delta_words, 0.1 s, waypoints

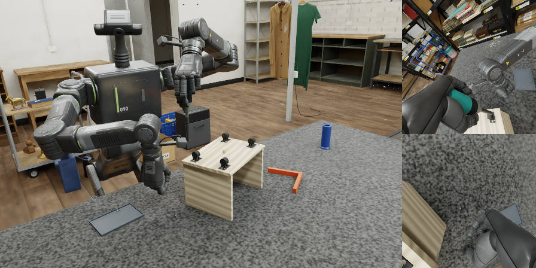R -133 506 893, 23 71 67, -26 71 -66, 0, tips 18 40 106, 19 52 108, 6 44 66, -10 42 59, -22 41 54. L -57 237 910, 1 100 0, 22 -1 98, 28, tips 15 -20 124, 23 -63 125, 6 -63 125, -10 -43 57, -22 -42 51. Base. Camera 600, -2 35 94, 100 4 0

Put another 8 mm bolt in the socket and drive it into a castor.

R left 1 up 19 tipaway 11 cw 16 tipleft 5t501503499i500496498m500500500r501500500l501500500 L up 1 ccw 1 close 14t500475493i498512496m499511495r500500499l501501501 B500500500
